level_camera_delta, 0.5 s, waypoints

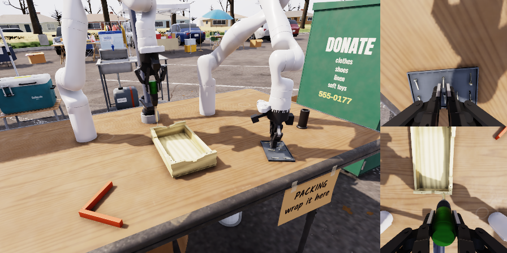R -163 214 846, 1 100 0, -91 1 -42, 33. L 314 418 710, 1 100 0, 17 0 98, 8. Camera 460, -2 43 90, 100 4 0

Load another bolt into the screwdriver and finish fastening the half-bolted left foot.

R501501501500500500467 L500506500500500500501
